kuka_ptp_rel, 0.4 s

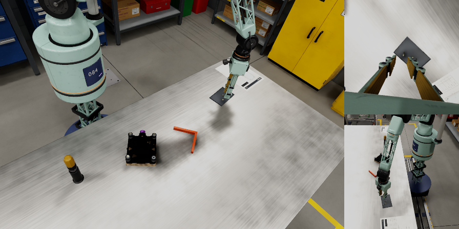R joints -34 64 89 -12 29 -157, 752 439 79, 3 -11 -99, -36 93 -11, 44. Torso joints 303. Base. Camera 876 -629 1011, -26 59 -76, 86 50 9

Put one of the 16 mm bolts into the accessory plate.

PTP_REL {A1 -0.07, A2 0.86, A3 -0.34, A4 0.00, A5 -0.81, A6 -0.21}
